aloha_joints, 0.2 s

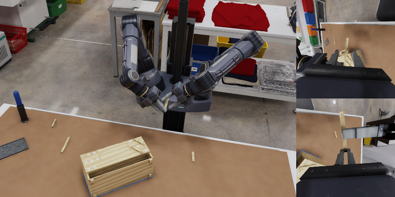R joints -27 30 -21 90 40 65 -10, 486 -8 308, -1 71 -70, 1 70 71, 11. L joints 20 26 44 103 8 49 15, 427 7 309, -1 -72 -70, 0 70 -72, 44. Torso joints 505. Base. Camera 1515 131 1186, -77 -16 -62, -21 98 2
[0.349, 0.446, 0.769, 1.801, 0.144, 0.863, 0.254, 0.40, -0.473, 0.525, -0.373, 1.566, 0.699, 1.131, -0.166, 0.10, 0.505, 0.000, 0.000, 0.000]

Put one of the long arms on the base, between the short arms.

[0.369, 0.427, 0.775, 1.792, 0.154, 0.893, 0.243, 0.40, -0.470, 0.513, -0.381, 1.552, 0.681, 1.155, -0.156, 0.00, 0.505, 0.000, 0.000, 0.000]
